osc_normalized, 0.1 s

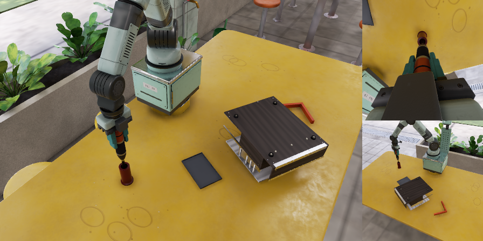R 140 -463 221, -1 0 -100, -16 -99 0, 34. Camera 673 -879 911, -42 60 -68, 82 57 0

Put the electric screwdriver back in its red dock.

[0.000, -0.003, -0.074, 0.000, 0.000, 0.000, 1.00]
